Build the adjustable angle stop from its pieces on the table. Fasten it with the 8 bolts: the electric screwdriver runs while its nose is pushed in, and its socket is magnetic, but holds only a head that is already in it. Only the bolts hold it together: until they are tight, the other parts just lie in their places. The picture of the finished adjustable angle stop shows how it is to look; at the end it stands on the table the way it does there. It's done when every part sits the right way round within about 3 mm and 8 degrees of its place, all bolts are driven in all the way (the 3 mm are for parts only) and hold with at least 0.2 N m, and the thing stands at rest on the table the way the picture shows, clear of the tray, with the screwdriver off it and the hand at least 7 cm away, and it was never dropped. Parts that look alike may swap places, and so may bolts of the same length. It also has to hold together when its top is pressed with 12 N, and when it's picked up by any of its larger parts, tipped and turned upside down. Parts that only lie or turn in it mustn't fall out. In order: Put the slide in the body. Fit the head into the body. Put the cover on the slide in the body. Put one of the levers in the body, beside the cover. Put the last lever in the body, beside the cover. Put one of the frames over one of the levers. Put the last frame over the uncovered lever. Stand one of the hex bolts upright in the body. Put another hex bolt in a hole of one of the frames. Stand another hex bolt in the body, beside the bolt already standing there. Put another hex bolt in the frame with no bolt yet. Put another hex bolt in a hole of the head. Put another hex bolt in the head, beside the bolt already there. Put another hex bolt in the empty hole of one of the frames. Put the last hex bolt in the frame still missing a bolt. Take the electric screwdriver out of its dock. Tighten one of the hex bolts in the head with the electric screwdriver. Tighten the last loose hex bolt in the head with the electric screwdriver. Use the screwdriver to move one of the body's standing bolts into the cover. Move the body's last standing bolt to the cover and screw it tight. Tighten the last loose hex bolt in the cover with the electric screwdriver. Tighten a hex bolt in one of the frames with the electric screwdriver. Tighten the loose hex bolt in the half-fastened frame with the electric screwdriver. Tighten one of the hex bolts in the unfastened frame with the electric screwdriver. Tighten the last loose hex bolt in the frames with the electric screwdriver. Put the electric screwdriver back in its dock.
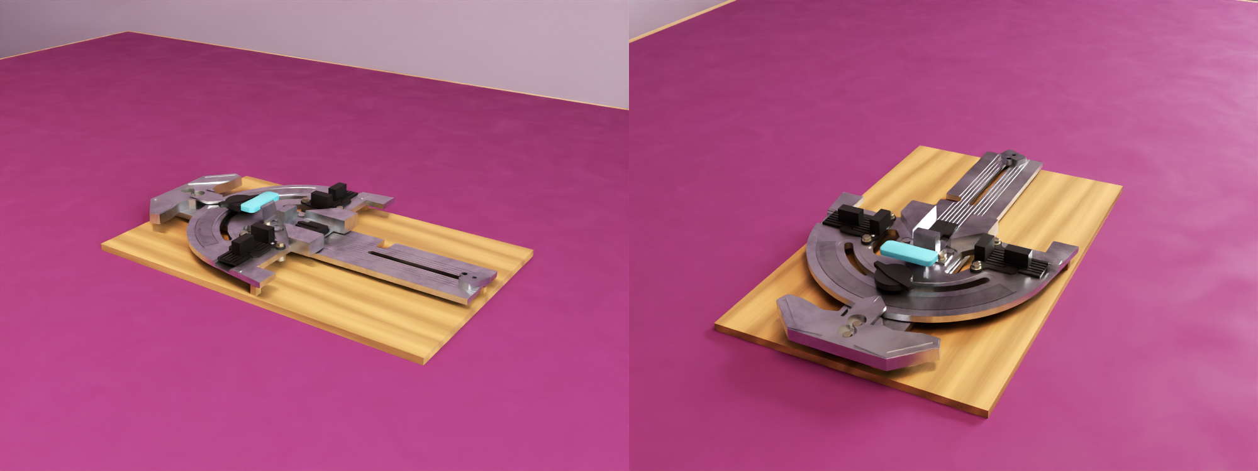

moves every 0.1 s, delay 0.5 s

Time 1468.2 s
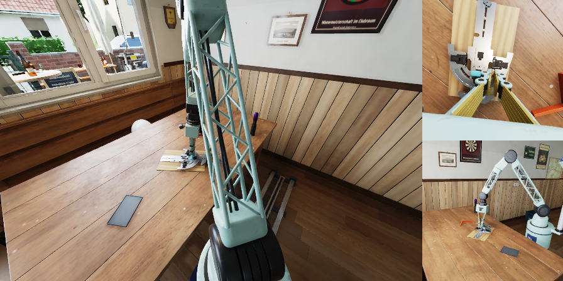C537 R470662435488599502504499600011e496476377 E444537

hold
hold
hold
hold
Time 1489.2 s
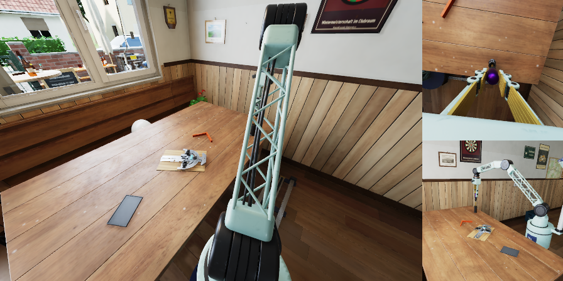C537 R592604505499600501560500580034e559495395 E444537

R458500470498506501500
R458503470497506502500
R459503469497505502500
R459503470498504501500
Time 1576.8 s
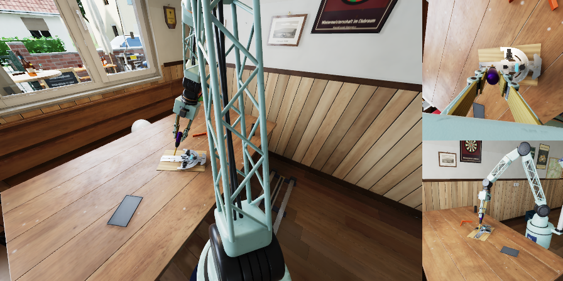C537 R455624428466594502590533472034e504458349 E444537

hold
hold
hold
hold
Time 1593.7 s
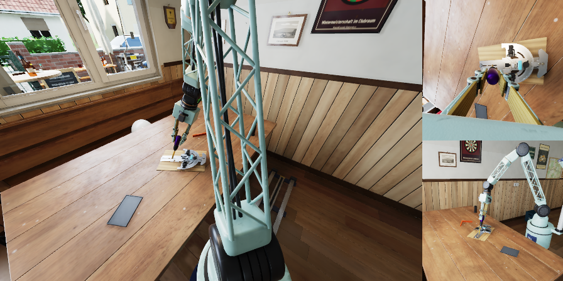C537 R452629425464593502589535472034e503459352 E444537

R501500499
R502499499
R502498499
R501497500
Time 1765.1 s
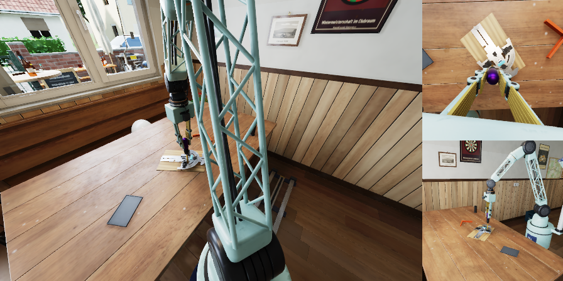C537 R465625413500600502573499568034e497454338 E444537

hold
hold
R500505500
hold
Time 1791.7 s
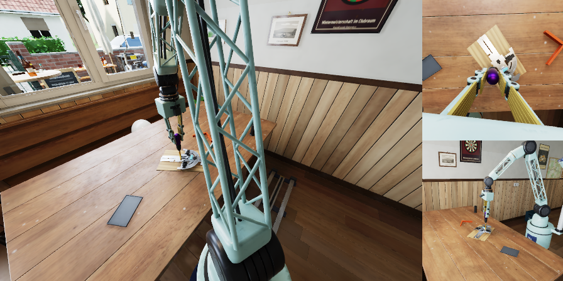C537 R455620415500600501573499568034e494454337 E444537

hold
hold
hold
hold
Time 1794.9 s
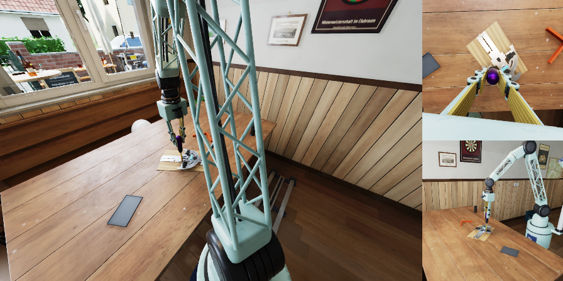C537 R456622414500600501573499568034e494454337 E444537

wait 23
R500501500
R500503500
R500504500
R500504499
R500504500
R500505500
R500505500
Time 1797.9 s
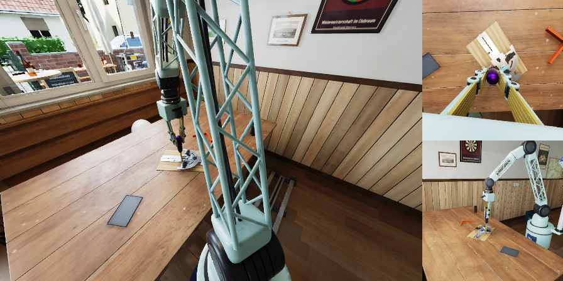C537 R456622414500600501573499568034e494455338 E444537

R500504500
hold
R500504500
hold
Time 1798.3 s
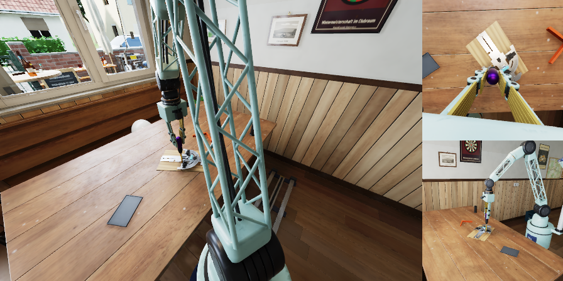C537 R456623414500600501573499568034e493455339 E444537

hold
R500504500
hold
hold
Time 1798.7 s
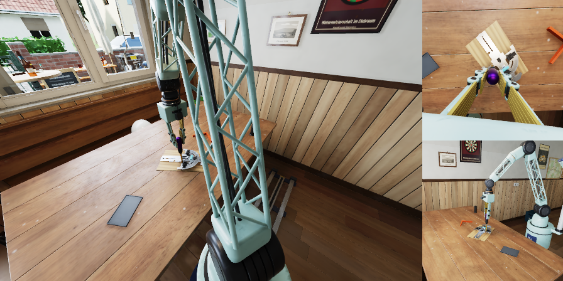C537 R456624414500600501573499568034e493455339 E444537

hold
hold
R500504500
hold
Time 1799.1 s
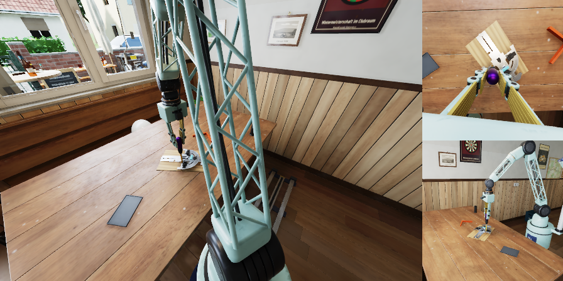C537 R456624414500600501573499568034e493455339 E444537

hold
hold
R500504500
hold
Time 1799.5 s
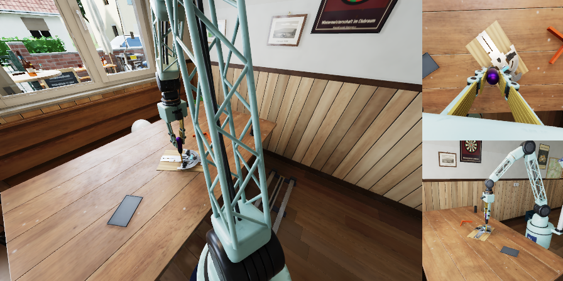C537 R456624414500600501573499568034e493455339 E444537

hold
R500504500
hold
hold
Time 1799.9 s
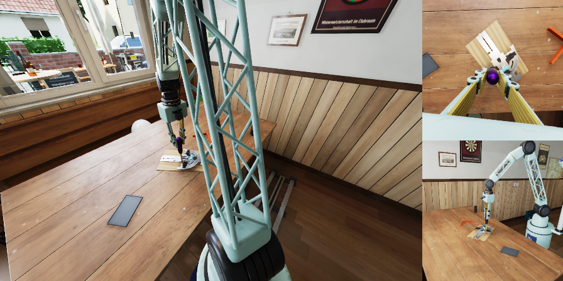C537 R456624414500600501573499568034e493455339 E444537

R500504500
hold
hold
R500504500
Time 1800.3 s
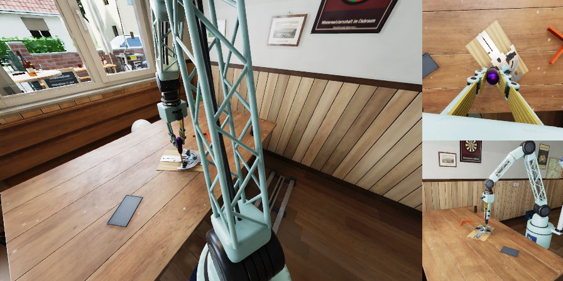C537 R456624414500600501573499568034e493455339 E444537

hold
hold
R500504500
hold
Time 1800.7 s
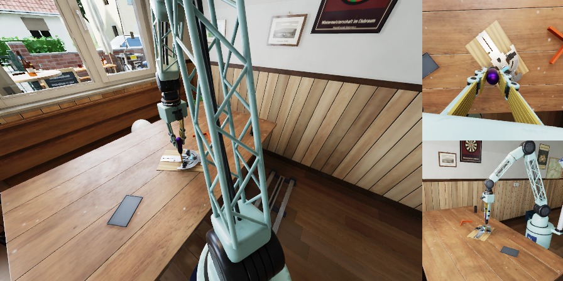C537 R456625414500600501573499568034e493455340 E444537

hold
R500504499
hold
R500504500
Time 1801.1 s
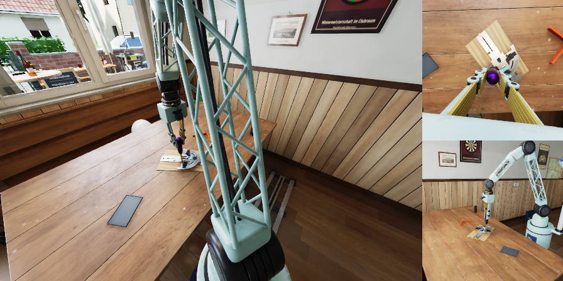C537 R456625414500600501573499568034e493456340 E444537

hold
R500505500
hold
hold
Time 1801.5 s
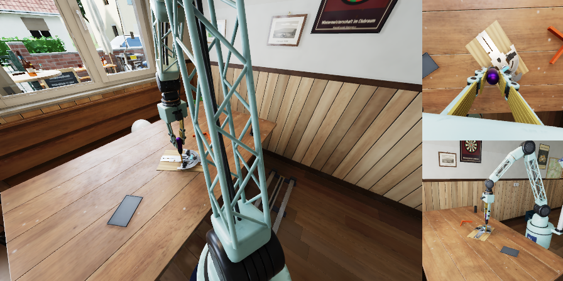C537 R456625414500600501573499568034e493455339 E444537

hold
hold
hold
hold
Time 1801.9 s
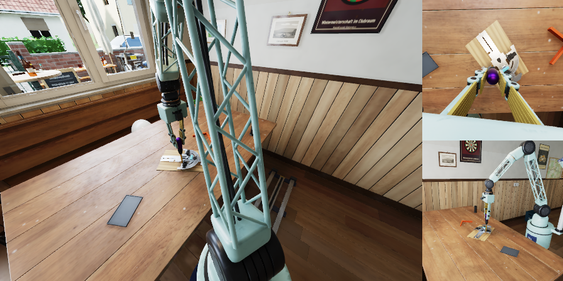C537 R456625414500600501573499568034e493456340 E444537

hold
hold
hold
hold
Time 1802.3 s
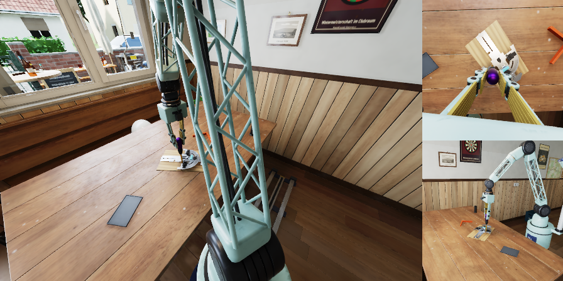C537 R456625414500600501573499568034e493456340 E444537

hold
hold
hold
hold
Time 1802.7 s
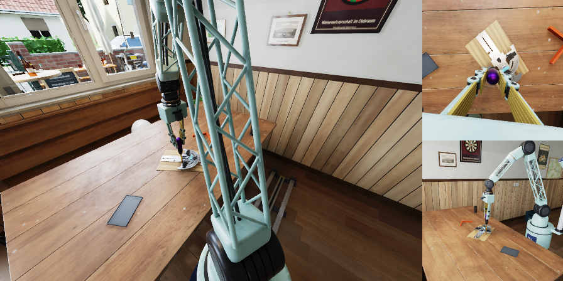C537 R456625414500600501573499568034e493456340 E444537

hold
hold
hold
hold
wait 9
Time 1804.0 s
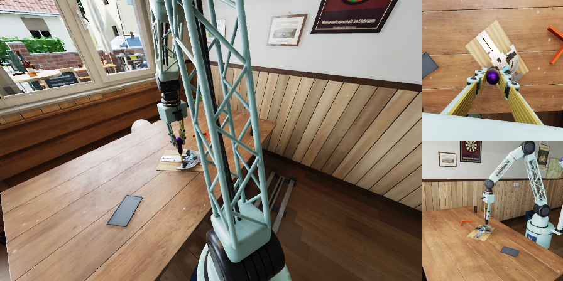C537 R456625414500600501573499568034e493456340 E444537

hold
hold
hold
hold
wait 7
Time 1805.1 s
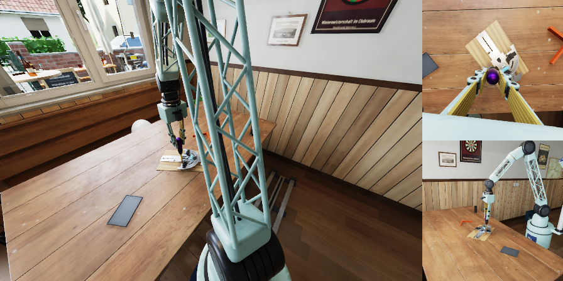C537 R456625414500600501573499568034e493456340 E444537

hold
hold
hold
hold
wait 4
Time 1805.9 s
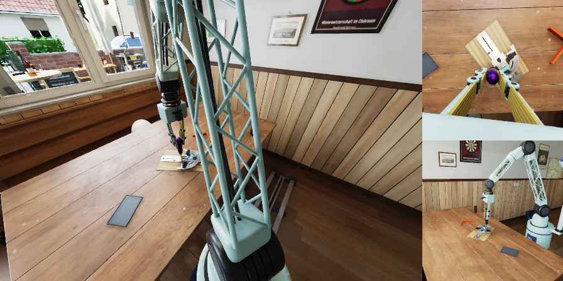C537 R456625414500600501573499568034e493456340 E444537

hold
hold
hold
hold
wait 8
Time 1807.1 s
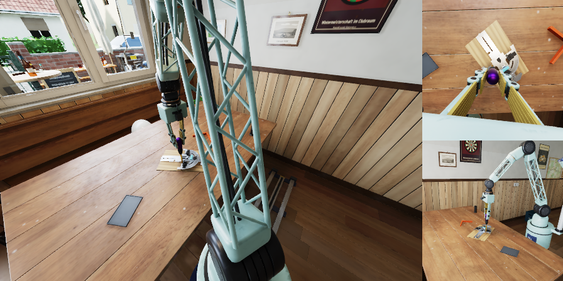C537 R456625414500600501573499568034e493456340 E444537

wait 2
R500504500
R500500499
R500494499
R500485499
R501478502501500501500
R506478514
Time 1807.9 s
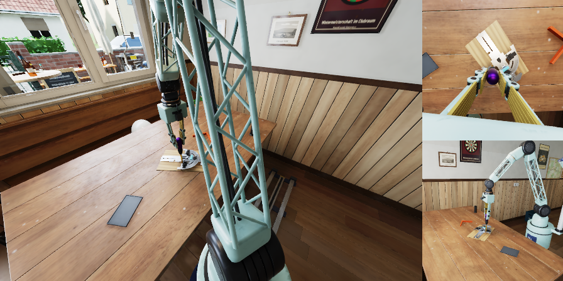C537 R456625414500600501573499568034e493456340 E444537

R511486529501500501500
R514495538
R515499539
R512504534
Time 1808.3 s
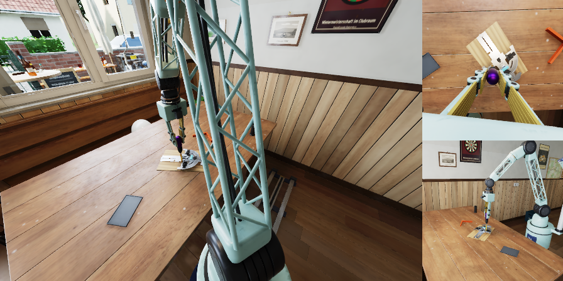C537 R456618415499600503573499568034e495453336 E444537

R509506527501500498500
R506506518
R504505511
R501502505
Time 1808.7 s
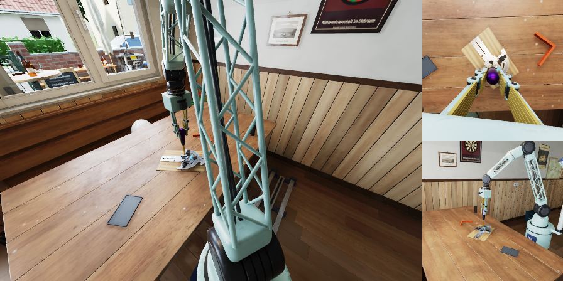C537 R461615428498600501573501568034e498456343 E444537

hold
R500500499500500500500
R500499500
hold
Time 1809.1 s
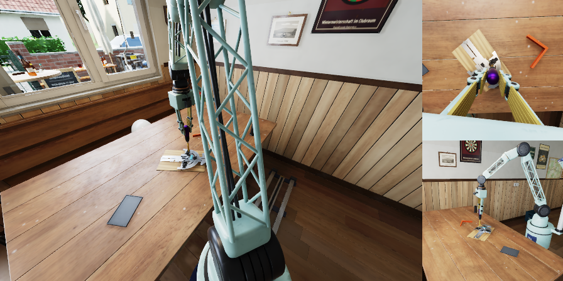C537 R465618437500600501573500568034e497460350 E444537

hold
hold
hold
hold
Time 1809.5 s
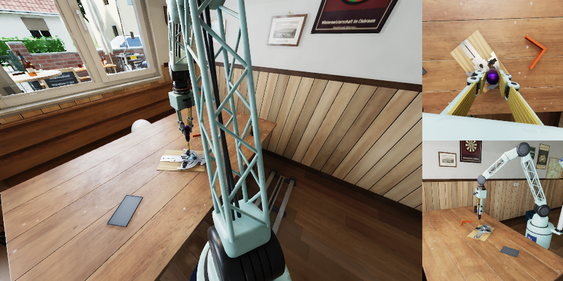C537 R465619437500600502573499568034e497460350 E444537

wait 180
R501501498
R503503496
R504505495
R503506496
R502505498
hold
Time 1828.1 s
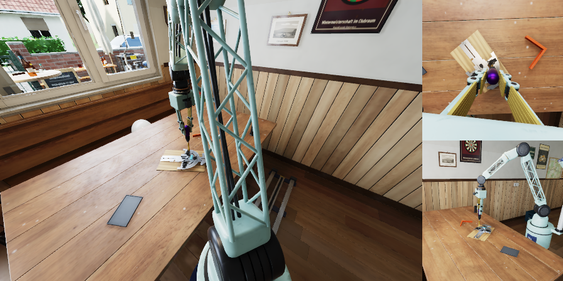C537 R465619437500600501573499568034e497460350 E444537

hold
hold
R500500500
hold
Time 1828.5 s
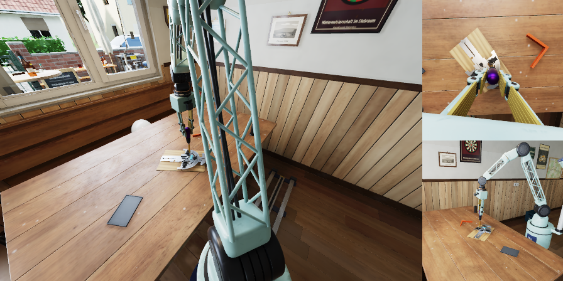C537 R466622436500600502573499568034e497460351 E444537

hold
hold
hold
hold
hold
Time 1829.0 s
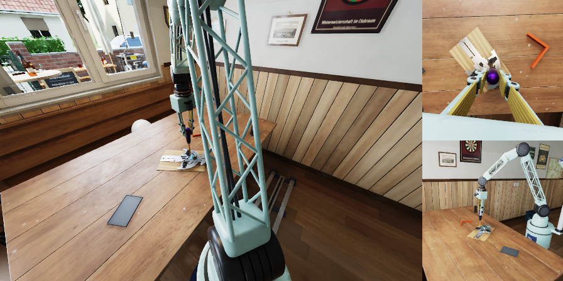C537 R466622436500600502573499568034e497460351 E444537

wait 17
R500500500
R500501500
R500503500
R500504500
R500504500
R500505500
hold
R500504501
hold
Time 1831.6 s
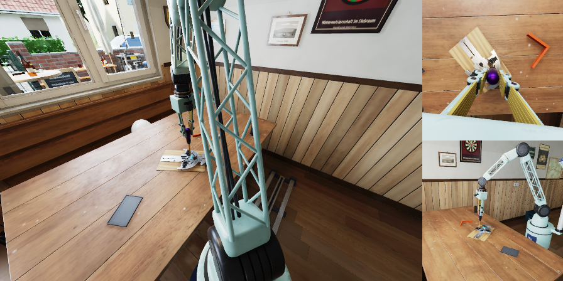C537 R466622436500600501573499568034e497460352 E444537

hold
R500503500
hold
R500504499
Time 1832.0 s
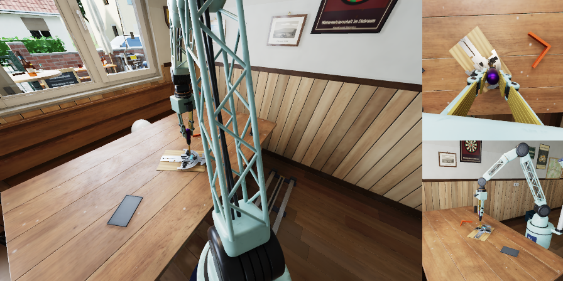C537 R466623436500600501573500568034e497461352 E444537

hold
hold
R500504500
hold
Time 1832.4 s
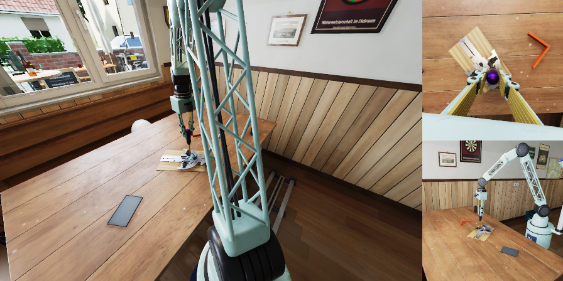C537 R466624436500600501573499568034e497461352 E444537

hold
hold
hold
hold
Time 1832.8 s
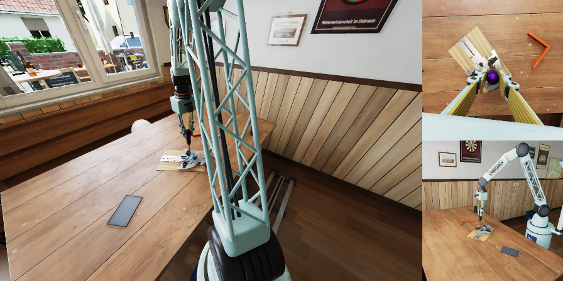C537 R466624435500600502573499568034e497460352 E444537

R500504500
hold
hold
hold
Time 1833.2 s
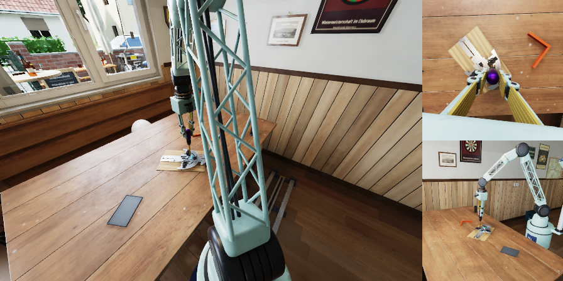C537 R466624435500600502573499568034e497460352 E444537

hold
R500504500
hold
hold
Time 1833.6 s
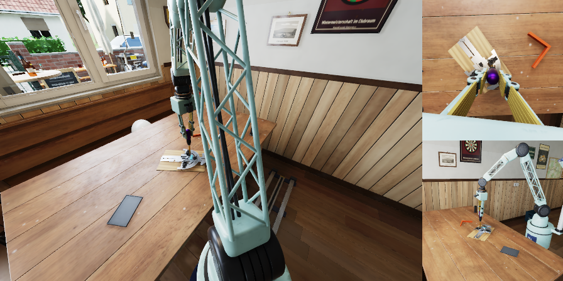C537 R466624435500600502573499568034e497461352 E444537

hold
hold
R500504500
hold
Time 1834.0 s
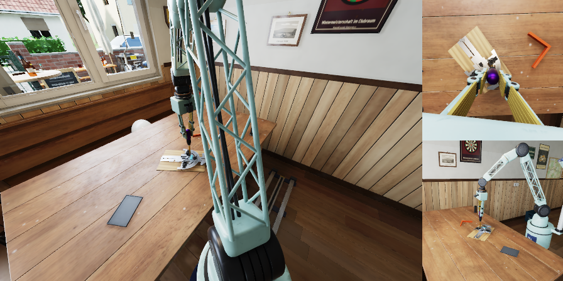C537 R466624435500600502573499568034e497461352 E444537

hold
hold
R500504499
hold
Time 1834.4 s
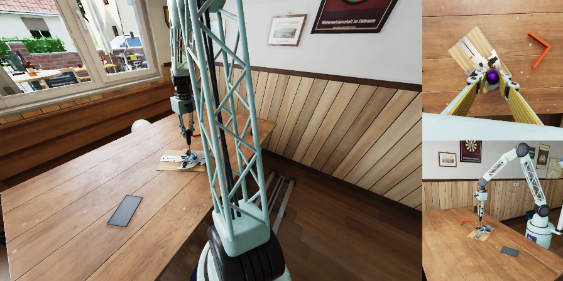C537 R466624435500600501573499568034e497461352 E444537

hold
R500504500
hold
hold
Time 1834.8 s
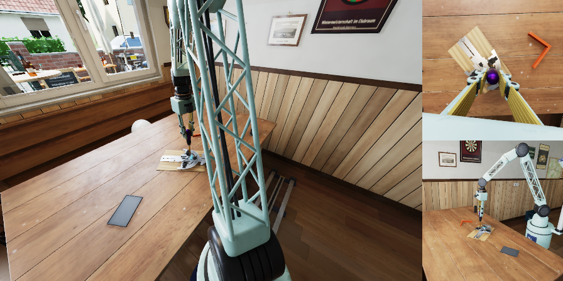C537 R466625435500600501573499568034e497461352 E444537

hold
R500504500
hold
hold
